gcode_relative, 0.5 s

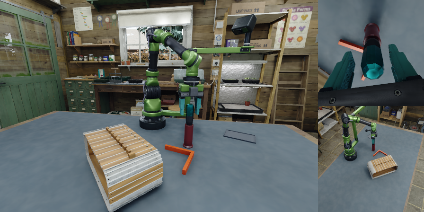R 224 220 171, -1 0 -100, -29 96 0, 60. Camera 864 198 366, -95 -17 -26, -18 98 0

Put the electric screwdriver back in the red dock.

G91 G1 X-0.5 Y1.7 Z51.8 A0.2 B-0.2 C0.0 S59.7
